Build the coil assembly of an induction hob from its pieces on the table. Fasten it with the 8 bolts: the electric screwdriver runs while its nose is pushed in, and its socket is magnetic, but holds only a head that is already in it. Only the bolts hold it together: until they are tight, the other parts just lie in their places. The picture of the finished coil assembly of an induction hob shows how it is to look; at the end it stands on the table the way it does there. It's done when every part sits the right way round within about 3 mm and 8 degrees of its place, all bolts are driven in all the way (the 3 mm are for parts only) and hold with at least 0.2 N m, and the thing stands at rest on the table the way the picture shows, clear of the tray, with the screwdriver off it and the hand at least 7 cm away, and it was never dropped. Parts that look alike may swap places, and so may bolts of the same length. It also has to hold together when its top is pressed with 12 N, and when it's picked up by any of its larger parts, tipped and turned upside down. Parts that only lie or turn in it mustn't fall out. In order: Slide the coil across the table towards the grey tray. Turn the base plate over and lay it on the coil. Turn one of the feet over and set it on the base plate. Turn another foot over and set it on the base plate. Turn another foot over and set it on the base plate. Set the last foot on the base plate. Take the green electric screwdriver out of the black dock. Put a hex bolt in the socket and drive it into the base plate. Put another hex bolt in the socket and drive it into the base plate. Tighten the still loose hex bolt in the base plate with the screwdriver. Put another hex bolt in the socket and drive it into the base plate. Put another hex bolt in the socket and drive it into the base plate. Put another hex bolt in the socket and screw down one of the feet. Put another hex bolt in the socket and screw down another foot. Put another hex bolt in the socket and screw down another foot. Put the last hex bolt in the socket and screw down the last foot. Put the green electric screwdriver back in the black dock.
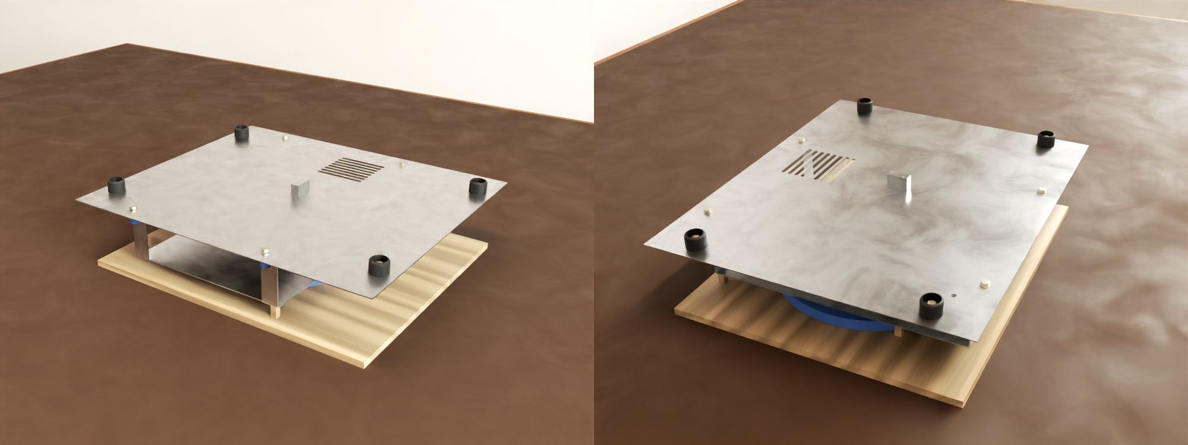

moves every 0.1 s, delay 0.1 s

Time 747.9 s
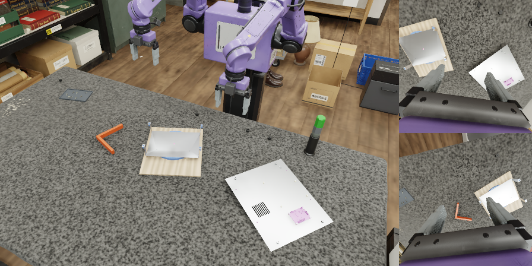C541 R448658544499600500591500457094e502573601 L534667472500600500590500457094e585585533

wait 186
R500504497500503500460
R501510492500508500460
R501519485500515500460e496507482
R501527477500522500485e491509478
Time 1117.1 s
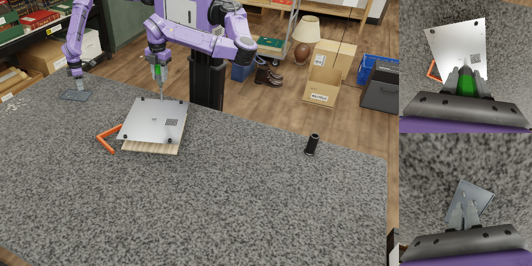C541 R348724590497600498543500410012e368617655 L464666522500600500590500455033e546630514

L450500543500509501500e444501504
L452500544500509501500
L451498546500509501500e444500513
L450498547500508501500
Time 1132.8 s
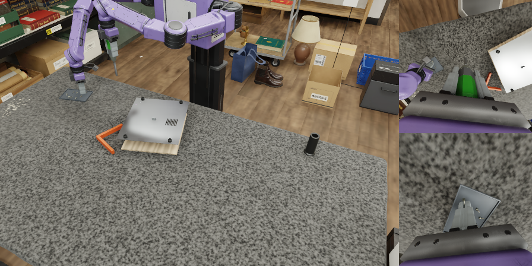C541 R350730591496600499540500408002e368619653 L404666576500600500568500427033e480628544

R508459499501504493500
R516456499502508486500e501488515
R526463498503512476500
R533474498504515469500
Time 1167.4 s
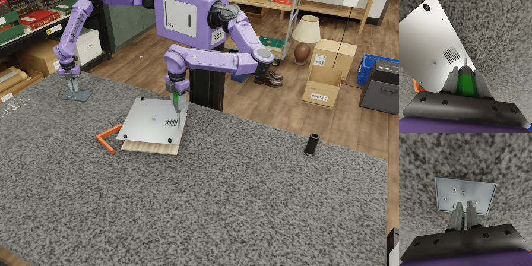C541 R342723587500600496599501513012e368625656 L484686502500600500569500427033e565644521

L501503500
hold
L500503501
hold
L501504501
hold
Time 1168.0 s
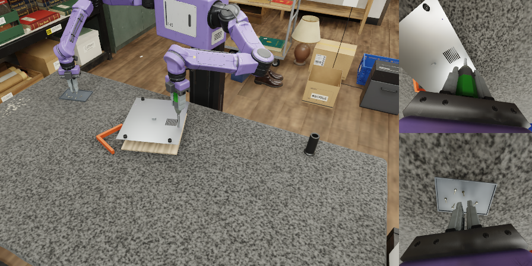C541 R342723587500600496599501513012e367626656 L484686502500600500569500427033e565644521

hold
L501503500501500500500
hold
hold
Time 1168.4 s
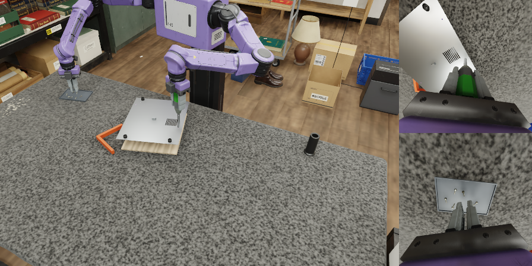C541 R342723587500600496599501513012e367626656 L484686502499600500569500427033e565644521

hold
hold
hold
L500503500
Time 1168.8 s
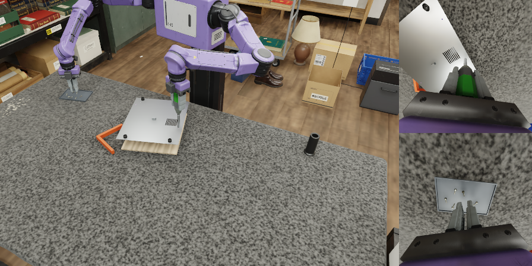C541 R342723587500600496599501513012e367626656 L484686502499600500569501427033e565644521

hold
hold
L500504501
hold
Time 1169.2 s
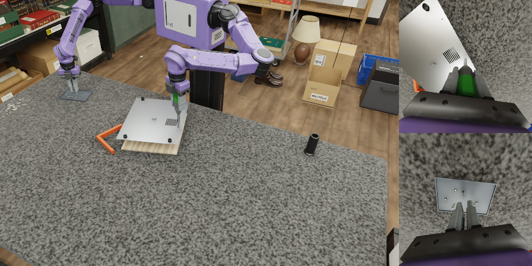C541 R342723587500600496599501513012e368625656 L484687502500600500569501427033e565644521

hold
hold
hold
hold
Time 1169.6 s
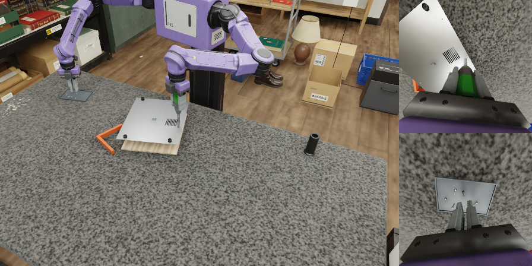C541 R342723587500600496599501513012e368625656 L484687502500600500569500427033e565645521

hold
hold
hold
hold
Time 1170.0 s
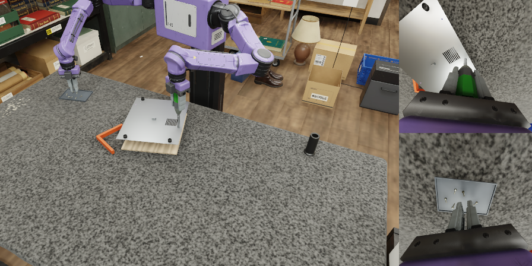C541 R342723587500600496599501513012e368626656 L484687502500600500569500427033e565645521

L501502500
hold
hold
hold
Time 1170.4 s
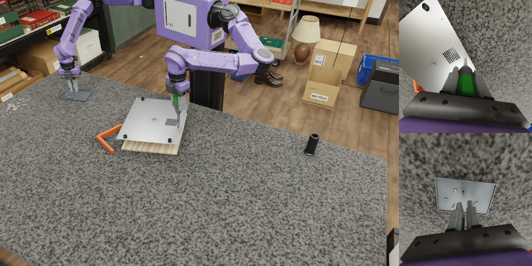C541 R342723587500600496599501513012e368625656 L484687502499600500569501427033e565644521

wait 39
R499503501500501500500 L500500500
R499509503500502500500 L501496500
R499515504500503500500 L498490503
R499517504 L493483507
R499514504500502500500 L484480515e485496494
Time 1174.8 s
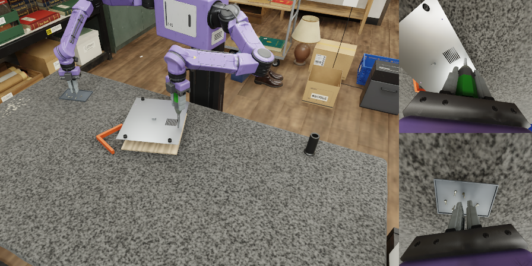C541 R341726587500600496599501511012e368626655 L484686502499600501569501427033e565644521

R499510503 L473483524
R499507501 L463488532
R500505500 L456491538e459500490
R500504500 L453491542
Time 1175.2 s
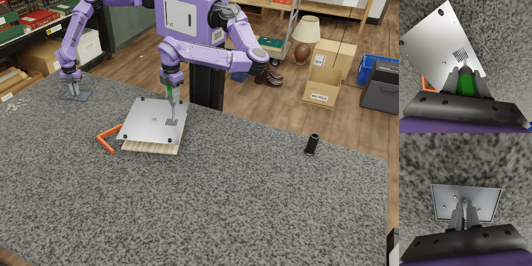C541 R341730588500600497600501509012e368628654 L478681507500600501569501427033e558642518

L451490546e450498493
R500502501500500500496 L451488547
L450488547e445494499
R500501501500500500497 L450489546
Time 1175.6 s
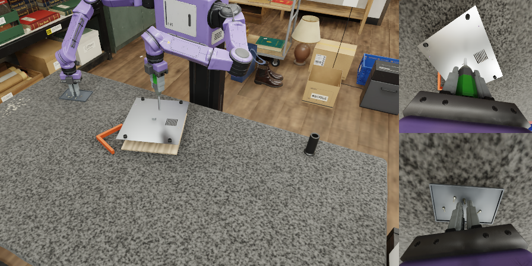C541 R341731588499600496600501509005e368628653 L459677524500600500569500427033e540641515

L450490546e443493507
L450490546
L450488547e442490516
L450487546
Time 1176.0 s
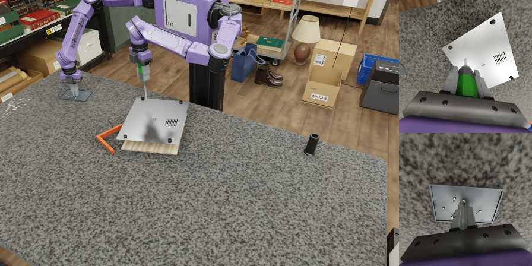C541 R341731588500600497600501509002e368628653 L444674538501600500569500427033e520638517

L450488545e445490524
L452489544
L453490543e451491532
R500498500e500499501 L457489540
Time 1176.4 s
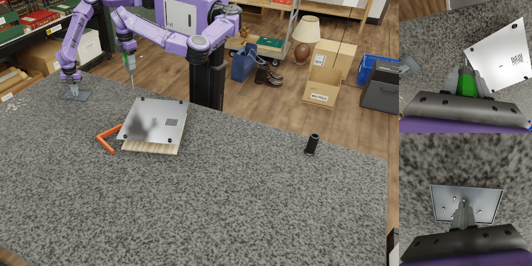C541 R341731588500600497600501509002e368629654 L425670556501600500569500427033e500634525

R500493500 L463492536
R500483500 L470494530
R500471499 L476495523e478496523
R504462500501503497500 L483495516
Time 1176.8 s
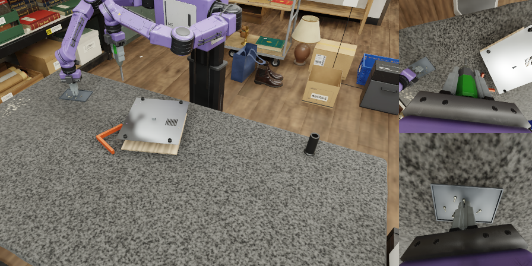C541 R341729588500600496600501509002e368628655 L411668570501600500569499427033e486630537

R512456501502509491500 L489497510
R520459502503517484500 L493497505
R527470501503523478500 L495499504
R532482500504527474500 L496498503
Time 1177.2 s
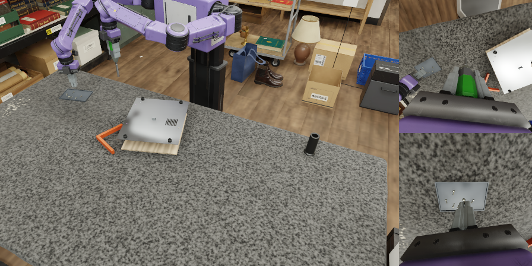C541 R344715588507600497600493500002e368623659 L406667574500600500569500427033e482629542

R534488498504529472500 L496498503
R534490498505530472500 L496498503
R533490498506530472500 L496498503
R532491498508529472500 L498498503
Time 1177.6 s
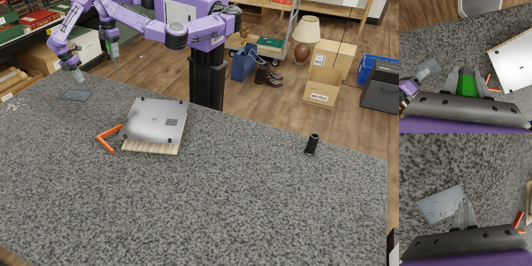C541 R355710588536593494587464467002e368622660 L405666575500600501569500427033e481629544

R532493498510528472500
R531495498511528472500 L500499501
R531496497512527472500
R530495497512527472500
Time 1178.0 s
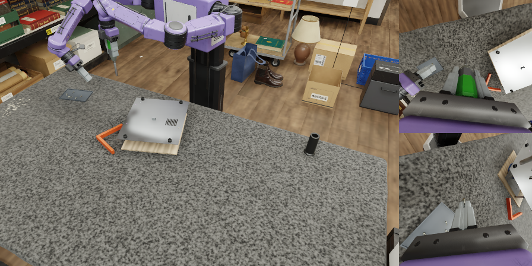C541 R366707587561578486555445437002e367624660 L404666576500600500569500427033e480628544

R529495497513526471500
R528495497513526471500e500514510
R528495497514524471500
R527495497515523471500
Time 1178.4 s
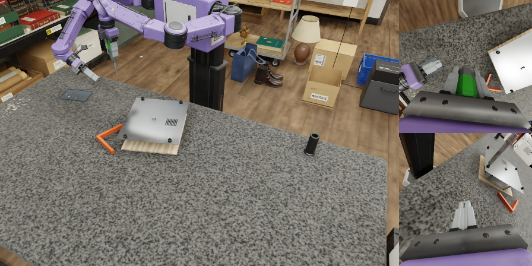C541 R376706586578557474512445417002e367628661 L404666576500600501569500427033e480628544

R525494497515522470500
R525495496515521470500
R525495496515521469500
R526496495515520470500
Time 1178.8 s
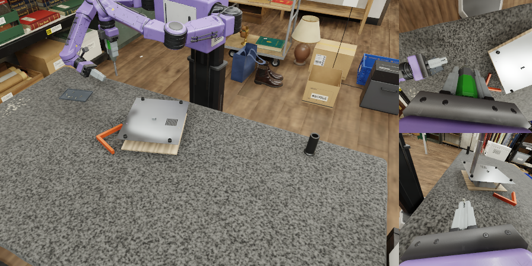C541 R386704585585533459471464411002e368632665 L404666576500600501569500427033e480629544

R529496493515519472500
R531496489512515478500
R531496485507509487500
R526497484
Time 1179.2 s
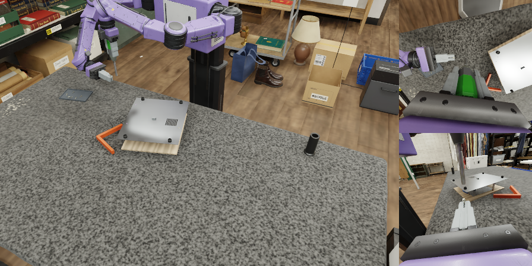C541 R395703582582513444444495417002e368635668 L404666576500600501569500427033e480629544

R520499486500501499500
R513500490
R509500493
R506500496500500500500
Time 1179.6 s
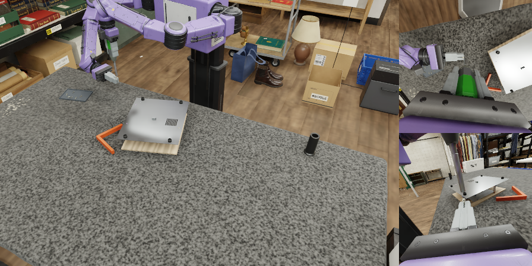C541 R403702577580510441441499419002e368636666 L404666576500600501569500427033e480629544

hold
hold
hold
hold
hold
